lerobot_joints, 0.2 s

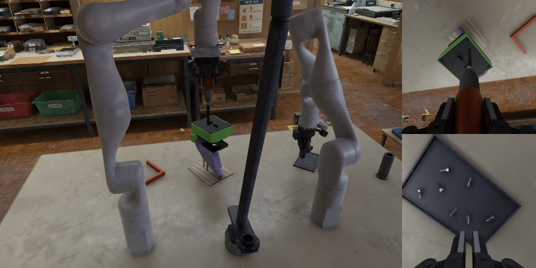R joints 16 33 37 126 -38 32 -43, 394 -397 60, 0 0 -100, -100 7 0, 7. L joints 0 6 -63 78 19 87 130, 338 45 465, 31 -6 -95, 18 98 -1, 34. Camera -644 199 813, 86 -11 -50, -14 -99 -3
{"right_j1.pos": 15.7, "right_j2.pos": 33.0, "right_j3.pos": 37.4, "right_j4.pos": 126.3, "right_j5.pos": -38.3, "right_j6.pos": 32.2, "right_j7.pos": -43.3, "right_grip.pos": 8, "left_j1.pos": -0.4, "left_j2.pos": 6.1, "left_j3.pos": -62.6, "left_j4.pos": 77.6, "left_j5.pos": 19.3, "left_j6.pos": 87.5, "left_j7.pos": 130.1, "left_grip.pos": 40}

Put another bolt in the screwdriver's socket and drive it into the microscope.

{"right_j1.pos": 15.7, "right_j2.pos": 32.9, "right_j3.pos": 37.3, "right_j4.pos": 126.4, "right_j5.pos": -38.2, "right_j6.pos": 32.2, "right_j7.pos": -43.2, "right_grip.pos": 10, "left_j1.pos": -0.4, "left_j2.pos": 6.1, "left_j3.pos": -62.6, "left_j4.pos": 77.4, "left_j5.pos": 19.3, "left_j6.pos": 87.6, "left_j7.pos": 130.1, "left_grip.pos": 0}
